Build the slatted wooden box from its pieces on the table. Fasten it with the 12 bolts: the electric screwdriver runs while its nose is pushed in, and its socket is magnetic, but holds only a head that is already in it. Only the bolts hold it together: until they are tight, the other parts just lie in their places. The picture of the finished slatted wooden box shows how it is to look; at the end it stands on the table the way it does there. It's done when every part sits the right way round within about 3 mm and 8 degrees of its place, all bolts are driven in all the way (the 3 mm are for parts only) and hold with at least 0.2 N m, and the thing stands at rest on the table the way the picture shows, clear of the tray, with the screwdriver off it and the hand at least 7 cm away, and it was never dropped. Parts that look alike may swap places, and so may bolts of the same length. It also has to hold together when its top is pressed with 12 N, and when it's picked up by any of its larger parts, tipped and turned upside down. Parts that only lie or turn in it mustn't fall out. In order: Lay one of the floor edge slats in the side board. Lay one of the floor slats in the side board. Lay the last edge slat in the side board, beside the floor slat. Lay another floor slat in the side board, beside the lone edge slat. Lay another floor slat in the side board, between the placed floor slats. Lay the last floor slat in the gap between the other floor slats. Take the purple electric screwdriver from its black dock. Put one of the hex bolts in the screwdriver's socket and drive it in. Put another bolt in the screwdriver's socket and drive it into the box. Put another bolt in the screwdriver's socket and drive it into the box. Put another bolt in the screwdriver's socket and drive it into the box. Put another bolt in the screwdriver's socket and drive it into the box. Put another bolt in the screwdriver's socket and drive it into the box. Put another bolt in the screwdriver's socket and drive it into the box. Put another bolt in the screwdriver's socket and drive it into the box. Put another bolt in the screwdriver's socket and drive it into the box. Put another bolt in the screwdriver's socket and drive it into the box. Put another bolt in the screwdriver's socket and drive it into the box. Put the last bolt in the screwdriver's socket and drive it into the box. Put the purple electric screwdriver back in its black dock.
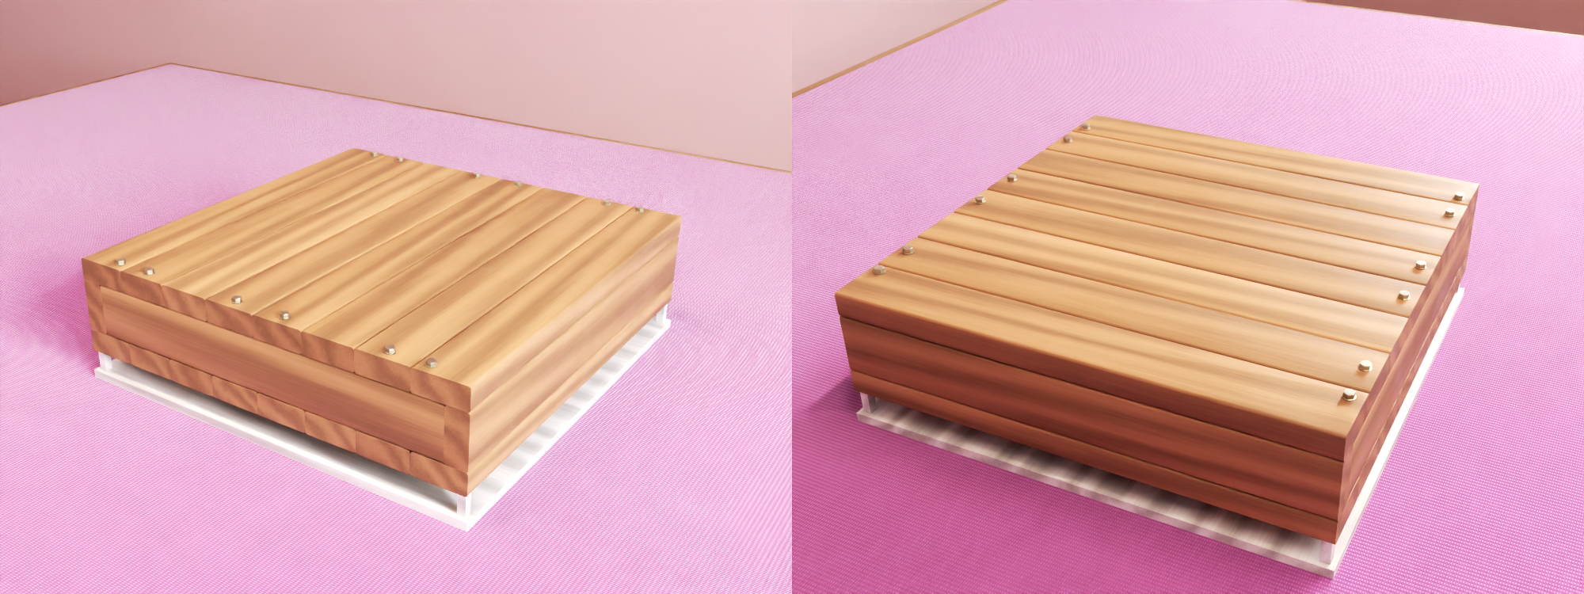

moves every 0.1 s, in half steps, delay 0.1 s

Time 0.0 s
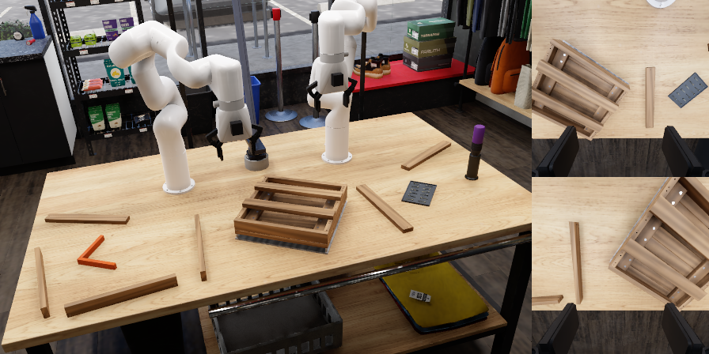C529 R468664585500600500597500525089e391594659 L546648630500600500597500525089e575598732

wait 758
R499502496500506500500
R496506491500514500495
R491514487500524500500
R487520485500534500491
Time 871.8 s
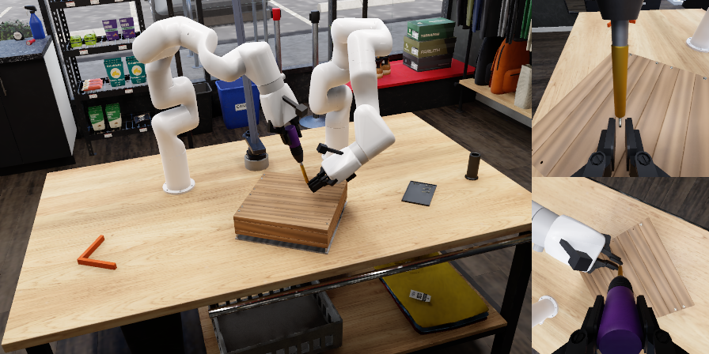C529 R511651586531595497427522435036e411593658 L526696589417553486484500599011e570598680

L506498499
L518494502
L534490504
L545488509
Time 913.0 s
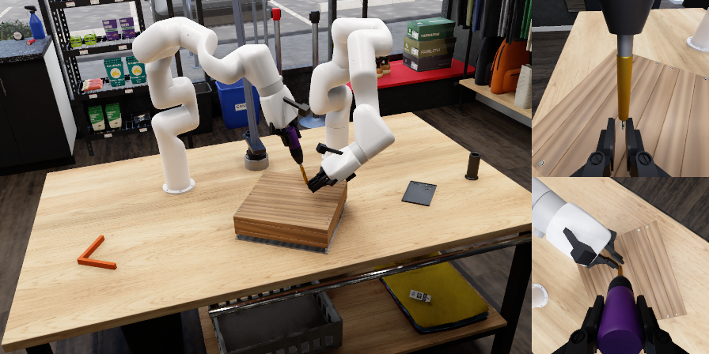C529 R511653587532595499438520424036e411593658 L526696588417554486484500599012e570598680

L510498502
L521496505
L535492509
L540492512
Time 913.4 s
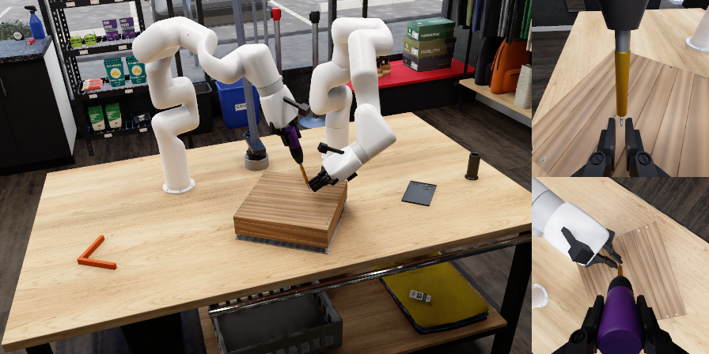C529 R511653587532595498438520424036e411593658 L527696589417554486484500599011e570598681

L554492513506494499500
L566496516517488496500
R511498499500500502500 L567504523530480495500
R524500494499502504500 L564512524541474494500
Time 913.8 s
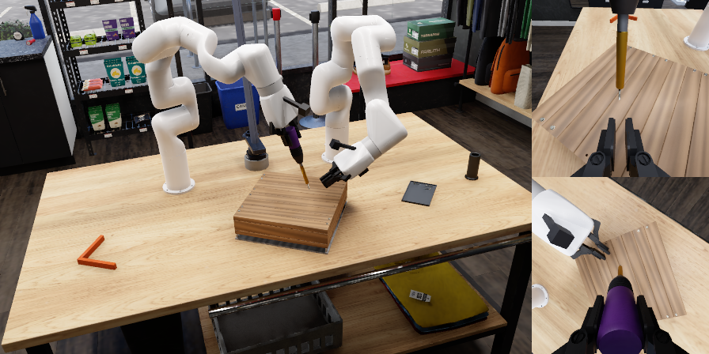C529 R511653586532595498438520424036e411593658 L539694592418555486479495598011e571597684

R547504493498500510500 L561518529546472491500
R564508491496500516500 L563516530544470490500
R582508491497500520500 L563516530544468490500
R596510485497500522500 L567518529544466490503
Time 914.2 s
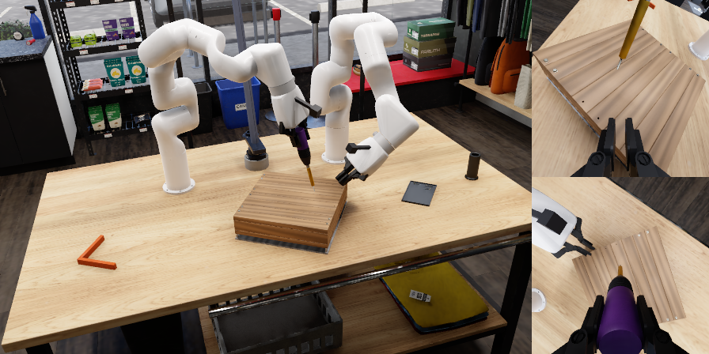C529 R519653585526597497436515424036e418596651 L552697597424564487459469586011e570596687

R595512484497500522500 L567514529542466490503
R586514486495502519500 L569510529542464488503
R556516489495502511500 L566508526540466489496
R529518493 L565510522538464489500
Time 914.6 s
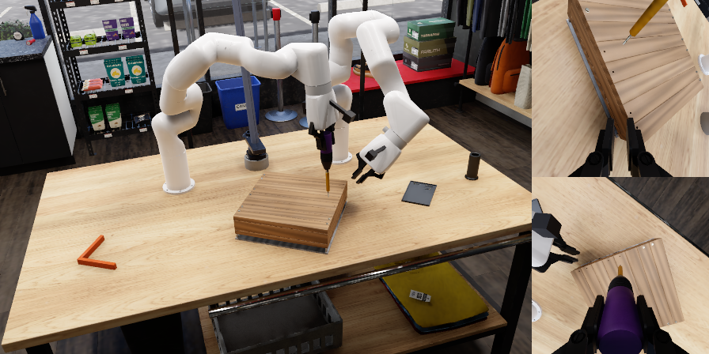C529 R538657582510599495435503424036e439609636 L566700604432573490437450559014e570595690

R512516495500500500500 L567514521538462489500
R504508499500500500500 L566514518536460486500
L569516519536460486500
R500498502 L567514519534460486500
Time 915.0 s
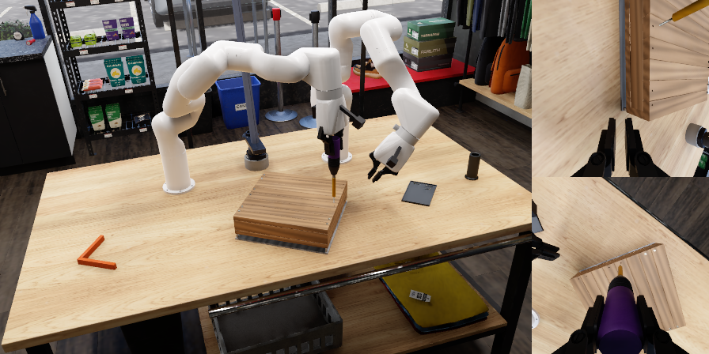C529 R542660581507600494434501425036e444614634 L580702608441580493421444525010e572595690

L570514524532458485500
L568512527531458485500
L565514528531458485500
L566516526529456484500
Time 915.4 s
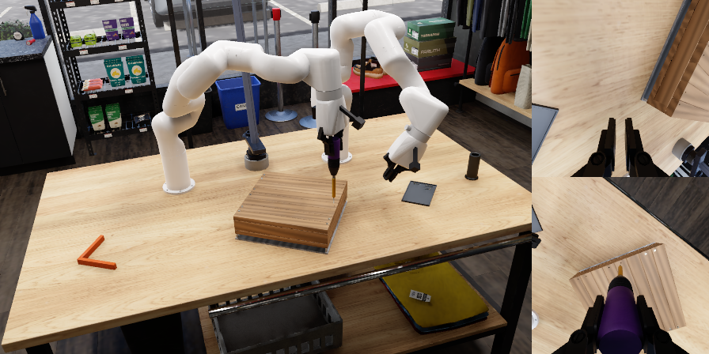C529 R541661581508600494434500425036e444614634 L594705613451587497414451487010e573595690

L565516528527454484500
L567512531527454484503
L566512535525454483500
L565514537523454483500
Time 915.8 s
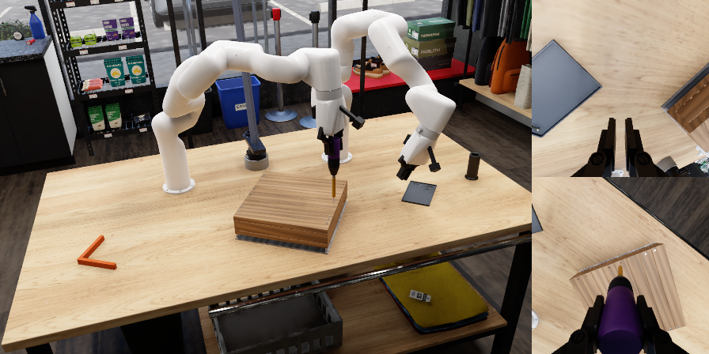C529 R541661581508600494434501425036e444614634 L608708619461592500420466451010e575596690

L561516538521454482500
L561516538521452482495
L559518537521452482500
L561520538519454482500
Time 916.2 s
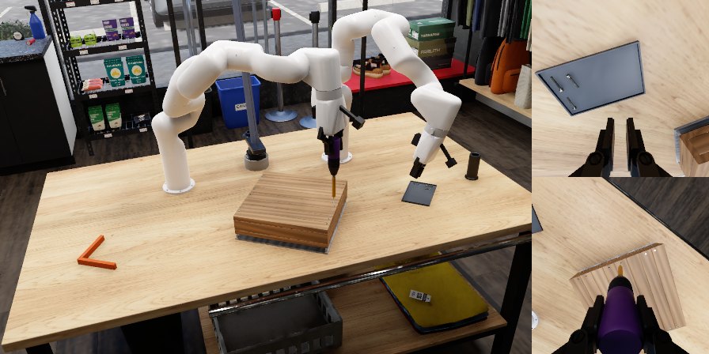C529 R541661581508600494434501425036e444614634 L621711627472596504439485422013e576596690

L546530532514466485505
L532540522509476490500
L512544511505488495500
L507536504
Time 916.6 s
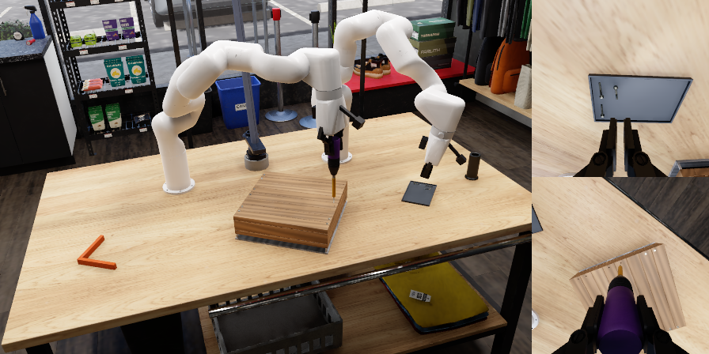C529 R541661581508600494434501425036e444614634 L631718633480598507461499408009e579597688

L500522498
hold
L500500498
hold
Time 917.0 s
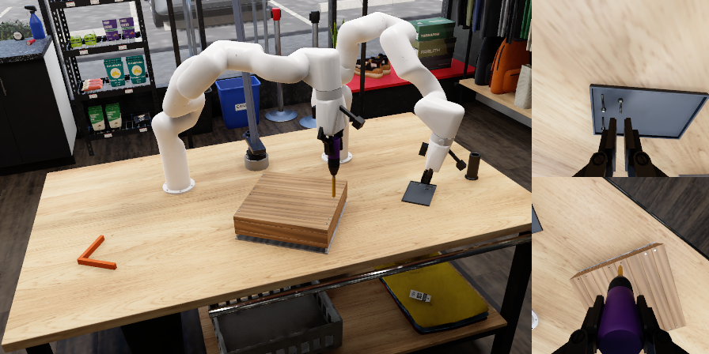C529 R541661581508600494434500425036e444614634 L632723634480598508463500407008e582598686

hold
hold
hold
hold
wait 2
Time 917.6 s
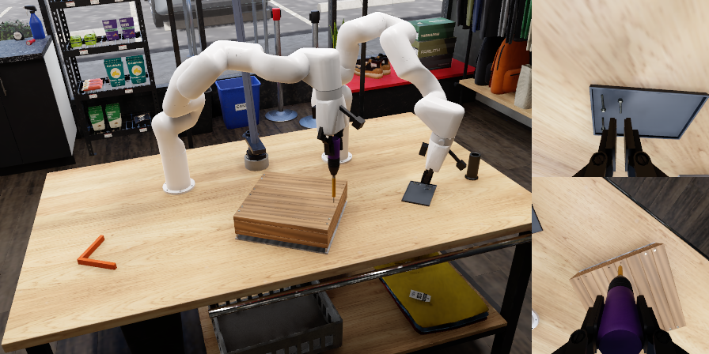C529 R541661581508600494434501425036e444614634 L632723634481598508463500407008e582598686

hold
hold
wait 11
R500498498
R501502496
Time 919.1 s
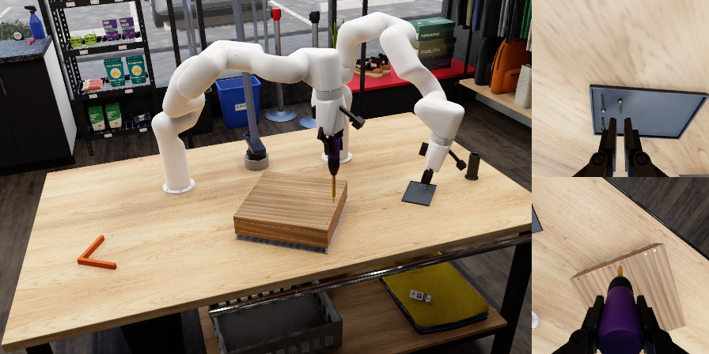C529 R541661581508600494434501425036e444614634 L632723634481598508463500407008e582598686

R501504494
R501506496
hold
R500500500
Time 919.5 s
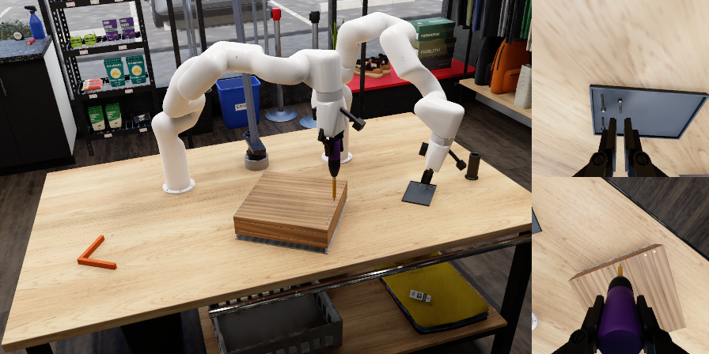C529 R542662580508600494434500425036e444614634 L632723634481598508463500407008e582598686

R500500498
R500500500
hold
hold
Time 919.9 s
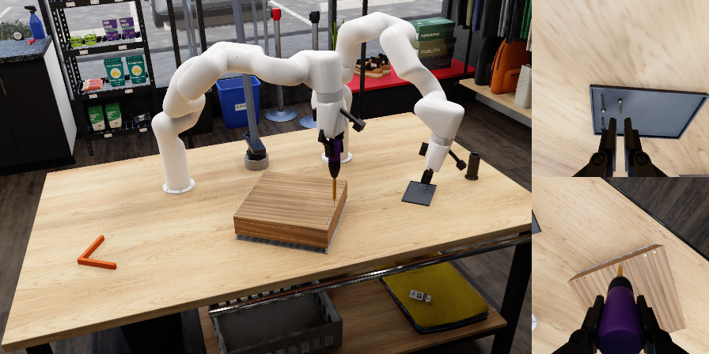C529 R542662580508600494434500425036e444614634 L632723634481598508463500407008e582598686

hold
R500498500
hold
hold
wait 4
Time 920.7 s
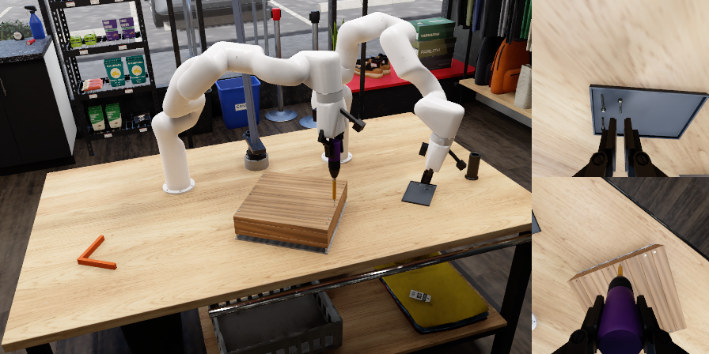C529 R542662580508600494434500425036e444614634 L632723634481598508463500407008e582598686

hold
hold
hold
hold
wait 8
